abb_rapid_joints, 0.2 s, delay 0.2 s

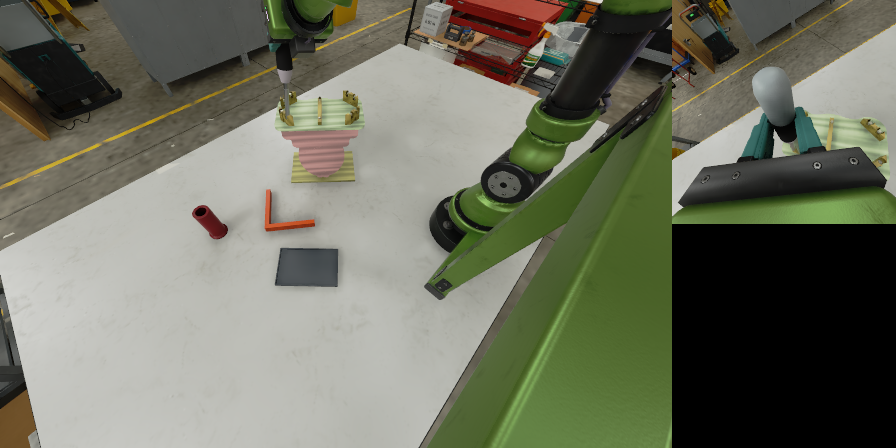R joints 5 4 43 103 -79 60 -102, 460 160 1106, 81 -21 -55, -34 -93 -15, 32. Camera 28 452 1291, 36 -36 -86, -71 -71 0
MoveAbsJ [5.2,4.2,43.3,102.9,-78.7,59.7,-102.2], vmax, fine, tool0;
g_MoveTo 32.0;

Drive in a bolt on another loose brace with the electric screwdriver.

MoveAbsJ [2.6,6.5,43.8,101.0,-83.8,65.0,-103.2], vmax, fine, tool0;
g_MoveTo 22.5;
